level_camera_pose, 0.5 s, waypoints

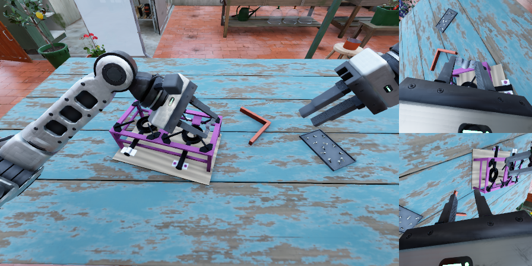R 238 237 247, -55 83 6, -83 -56 3, 36. L 17 279 261, 77 64 -1, -48 56 -68, 41. Base. Head 0 50. Camera 460, 0 77 64, 100 0 0
R559559312445583506417444503036 L504570315577564499452556432041 B500500500 E500500

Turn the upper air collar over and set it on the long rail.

R574559304497600501400497501036 L495578308539592498410538480031
